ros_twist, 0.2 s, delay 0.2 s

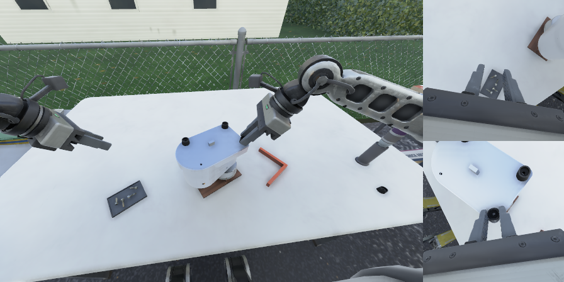R 401 -141 215, 15 48 -87, 96 -29 0, 21. L 421 257 223, 37 -33 -87, -67 -74 -1, 34. Base. Head -7 45. Camera 121 -10 496, 70 -8 -71, -12 -99 0

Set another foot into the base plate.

right_twist: {linear: {x: 0.002, y: 0.002, z: -0.010}, angular: {x: 0.00, y: 0.00, z: 0.00}}
right_gripper: {position: 0.000}
left_twist: {linear: {x: 0.000, y: 0.000, z: 0.000}, angular: {x: 0.00, y: 0.00, z: 0.00}}
left_gripper: {position: 0.034}
cmd_vel: {linear: {x: 0.000, y: 0.000}, angular: {z: 0.00}}
head: {pan: 0.00, tilt: 0.00}
